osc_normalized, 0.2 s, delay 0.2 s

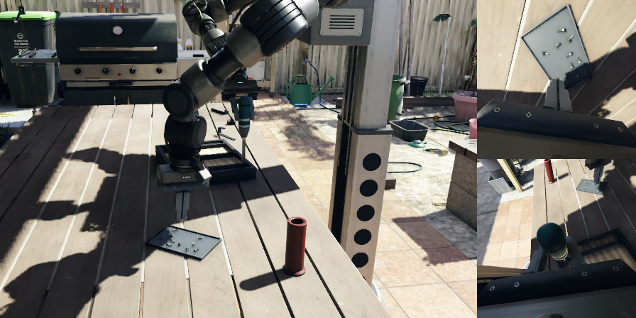R 296 103 194, -9 76 -64, 99 11 0, 36. L 484 466 54, 8 -4 -100, 95 29 7, 2. Base. Camera 453 1439 543, -10 -93 -34, -99 10 2

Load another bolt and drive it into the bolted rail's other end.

[0.000, 0.000, 0.000, 0.000, 0.000, 0.000, 0.99, 0.053, -0.205, 0.031, -0.014, -0.268, -0.428, 0.94, 0.000, 0.000, 0.000]
